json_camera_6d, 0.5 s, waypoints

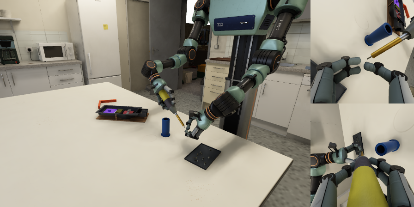R 76 5 845, 48 82 -32, -41 53 74, 28, tips 0 -22 145, 12 23 146, -12 22 146. L 149 129 801, -51 56 66, 5 -74 67, 5, tips 0 12 130, 12 -11 130, -12 -10 131. Base. Camera 1221, 0 -94 -35
{"right": {"position": [0.076, 0.005, 0.845], "rotation": [-0.777, 0.221, -0.589, -0.412, 0.530, 0.742], "gripper": 0.028, "thumb": [0.000, -0.022, 0.145], "index": [0.012, 0.023, 0.146], "middle": [-0.012, 0.022, 0.146]}, "left": {"position": [0.149, 0.129, 0.801], "rotation": [-0.861, -0.368, -0.351, 0.046, -0.744, 0.666], "gripper": 0.005, "thumb": [0.000, 0.012, 0.130], "index": [0.012, -0.011, 0.130], "middle": [-0.012, -0.010, 0.131]}, "base": [0.000, 0.000, 0.000]}

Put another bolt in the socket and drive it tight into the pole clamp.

{"right": {"position": [0.070, -0.008, 0.859], "rotation": [-0.733, 0.193, -0.652, -0.497, 0.503, 0.707], "gripper": 0.013, "thumb": [0.000, 0.001, 0.136], "index": [0.012, 0.002, 0.139], "middle": [-0.012, 0.002, 0.138]}, "left": {"position": [0.166, 0.116, 0.782], "rotation": [-0.871, -0.362, -0.333, 0.046, -0.734, 0.678], "gripper": 0.005, "thumb": [0.000, 0.012, 0.130], "index": [0.012, -0.012, 0.131], "middle": [-0.012, -0.011, 0.130]}, "base": [0.000, 0.000, 0.000]}
